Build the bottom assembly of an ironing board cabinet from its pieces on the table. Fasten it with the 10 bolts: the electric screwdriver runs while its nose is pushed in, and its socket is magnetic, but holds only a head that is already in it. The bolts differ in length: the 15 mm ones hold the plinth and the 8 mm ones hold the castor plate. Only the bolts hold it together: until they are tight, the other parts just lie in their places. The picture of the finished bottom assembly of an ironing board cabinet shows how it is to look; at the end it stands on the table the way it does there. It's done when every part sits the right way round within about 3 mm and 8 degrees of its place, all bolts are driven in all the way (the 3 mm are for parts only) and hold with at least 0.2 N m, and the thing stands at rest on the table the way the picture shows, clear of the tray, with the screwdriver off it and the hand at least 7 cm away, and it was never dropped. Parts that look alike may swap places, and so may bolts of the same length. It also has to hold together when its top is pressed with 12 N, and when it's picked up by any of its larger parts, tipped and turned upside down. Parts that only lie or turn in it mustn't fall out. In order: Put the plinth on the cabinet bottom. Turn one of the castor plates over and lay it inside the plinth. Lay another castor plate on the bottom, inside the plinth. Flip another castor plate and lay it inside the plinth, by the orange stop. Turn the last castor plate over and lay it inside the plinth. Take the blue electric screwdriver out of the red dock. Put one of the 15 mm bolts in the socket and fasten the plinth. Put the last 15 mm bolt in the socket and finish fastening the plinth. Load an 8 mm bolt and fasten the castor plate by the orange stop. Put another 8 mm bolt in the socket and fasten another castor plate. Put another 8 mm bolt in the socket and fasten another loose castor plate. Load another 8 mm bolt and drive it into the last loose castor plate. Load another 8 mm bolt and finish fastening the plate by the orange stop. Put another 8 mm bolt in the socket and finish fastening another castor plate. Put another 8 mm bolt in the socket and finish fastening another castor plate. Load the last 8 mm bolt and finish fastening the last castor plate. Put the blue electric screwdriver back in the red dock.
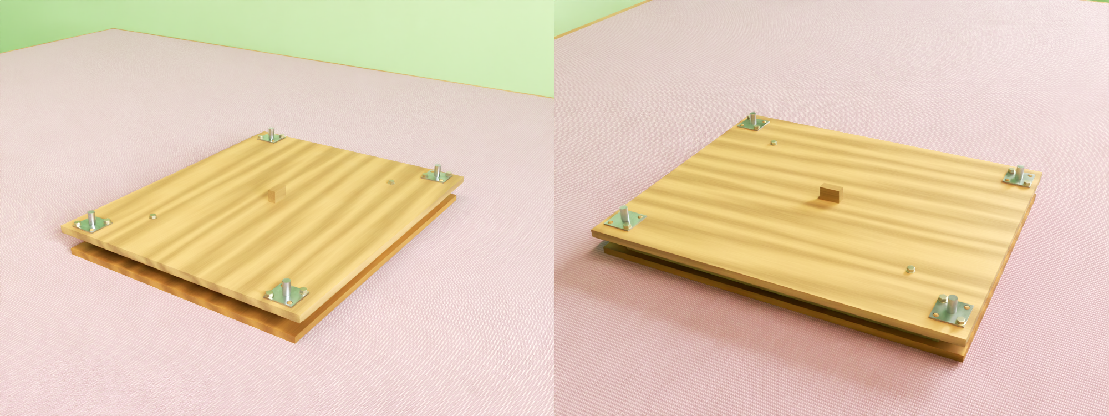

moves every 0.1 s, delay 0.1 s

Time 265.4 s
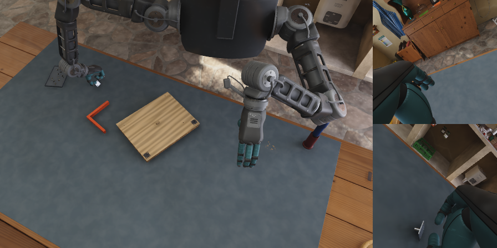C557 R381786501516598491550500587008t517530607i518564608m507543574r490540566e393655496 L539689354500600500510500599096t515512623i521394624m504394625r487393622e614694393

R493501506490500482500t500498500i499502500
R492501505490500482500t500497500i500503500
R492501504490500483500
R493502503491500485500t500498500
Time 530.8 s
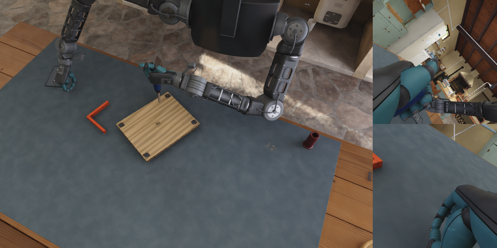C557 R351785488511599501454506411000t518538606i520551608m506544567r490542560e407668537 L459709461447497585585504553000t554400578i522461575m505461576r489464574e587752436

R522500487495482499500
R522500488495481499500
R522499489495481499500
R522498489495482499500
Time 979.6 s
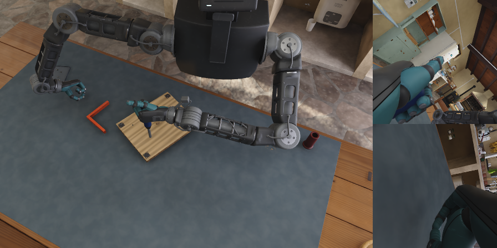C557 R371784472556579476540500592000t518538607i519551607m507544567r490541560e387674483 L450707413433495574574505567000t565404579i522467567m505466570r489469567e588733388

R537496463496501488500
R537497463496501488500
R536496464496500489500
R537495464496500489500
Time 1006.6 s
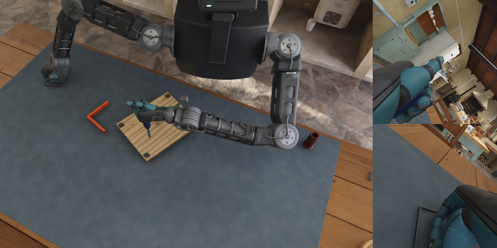C557 R318794507497600501408497539000t518539605i520552607m507543571r490540562e392671501 L449708413433495574574504567000t565404579i522467567m505466570r489469567e587734388

Rr500501498
Rm500500498
hold
Re495498486
hold
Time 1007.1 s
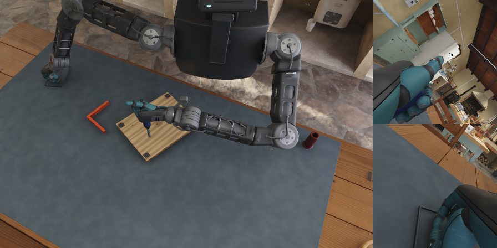C557 R318794507497600501408497539000t518539605i520552607m507543567r490541560e392671501 L449708413433495574574504567000t565404579i522467567m505466570r489469567e587734388

hold
hold
R500499500
R500496500
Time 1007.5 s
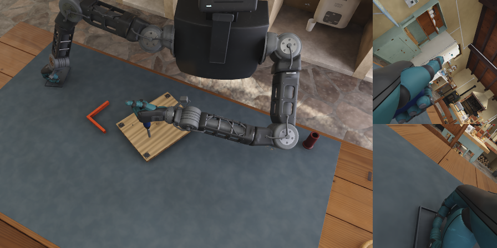C557 R318794507497600501408497539000t518539605i520552607m507543567r490541560e391670497 L449708413433495574574504567000t565404579i522467567m505466570r489469567e587734388

R500493500
R500490501
R500488501i500498499
R500487500
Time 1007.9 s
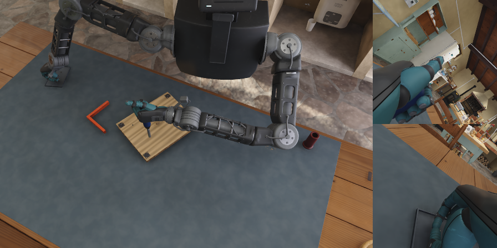C557 R318791507497600501408497539000t518539605i520552607m507543567r490541560e392668497 L449708413433495574574504567000t565404579i522467567m505466570r489469567e587734388

R500491500
hold
hold
hold
hold
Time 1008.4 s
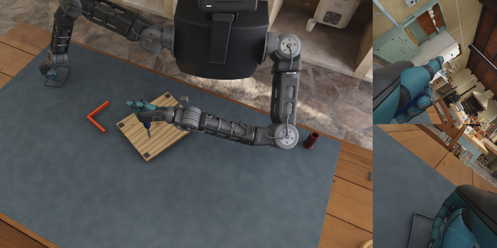C557 R318788507497600501408497539000t518539605i520552607m507543567r490541560e393665497 L449708413433495574574504567000t565404579i522467567m505466570r489469567e587734388

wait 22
R505499495500503500500
R512499488499507500500
R521499479499512500500
R528498472498516499500
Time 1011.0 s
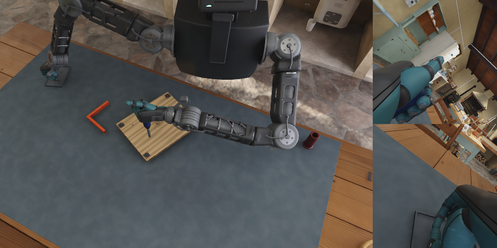C557 R321788505497600501410497544000t518539605i520552607m507543567r490541560e393664497 L449708413433495574574504567000t565404579i522467567m505466570r489469567e587734388

R533497467498517496500e502488496
R535496465499517494500
R536497464500516493500
R537500463500515491500
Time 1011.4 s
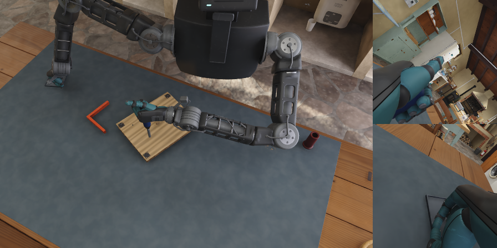C557 R334786492501600499423501563000t518539605i520552607m507543567r490541560e394659495 L449707413433495574574504567000t565404579i522467567m505466570r489469567e587733388

R537500464500515489500
R537499465500514488500e499505500
R537497465500513488500
R537496465500512487500
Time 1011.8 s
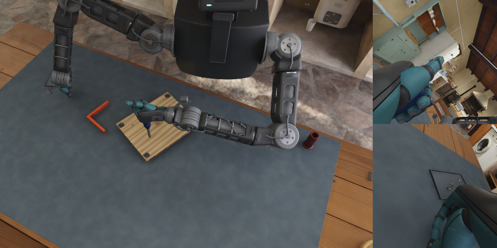C557 R349786477514599498439511578000t518539605i520552607m507543567r490541560e394659494 L449708413433495574574504567000t565404579i522467567m505466570r489469567e587733388

R538496465500512486500
R538497466500512485500
R538497467500511485500
R539497468500511484500
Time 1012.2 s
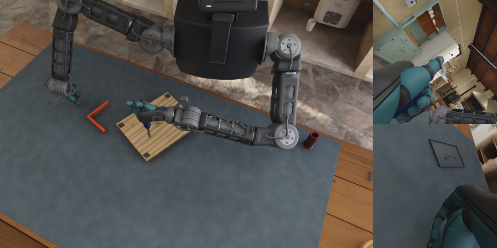C557 R366784463532595494456520588000t518539605i520552607m507543567r490541560e392662493 L449708413433495574574504567000t565404579i522467567m505466570r489469567e587734388

R539496468500511484500
R539495469500511484500e494517496
R539494469501510485500
R539494469502510484500
